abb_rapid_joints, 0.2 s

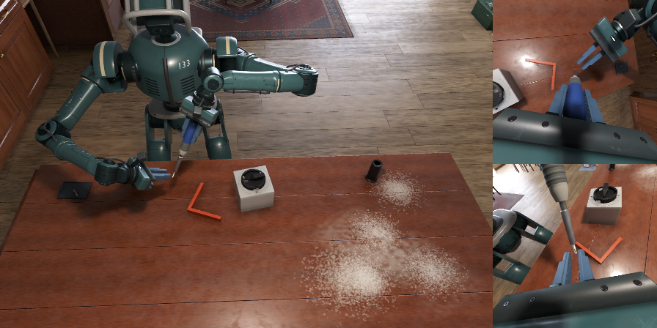R joints 70 34 -71 90 -58 78 -71, 418 -24 178, -41 67 -62, 86 52 0, 14. L joints 104 49 -79 130 -81 73 58, 362 72 298, 25 -43 -87, -48 -84 28, 29. Torso joints 346. Base. Camera 1181 213 1121, -64 4 -77, 7 100 -1
T_ROB_R: MoveAbsJ [70.0,34.1,-71.0,89.6,-57.7,78.3,-71.2], vmax, fine, tool0;
T_ROB_R: g_MoveTo 13.8;
T_ROB_L: MoveAbsJ [104.4,49.5,-79.4,130.3,-80.7,72.9,58.4], vmax, fine, tool0;
T_ROB_L: g_MoveTo 29.2;
Set_torso [346.5];
Set_base [0.0,0.0,0.0];

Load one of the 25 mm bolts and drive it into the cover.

T_ROB_R: MoveAbsJ [70.0,34.1,-71.0,89.7,-57.7,78.3,-71.2], vmax, fine, tool0;
T_ROB_L: MoveAbsJ [104.5,49.5,-79.3,130.4,-80.6,72.9,58.4], vmax, fine, tool0;
T_ROB_L: g_MoveTo 0.5;
Set_base [-2.6,33.7,0.1];
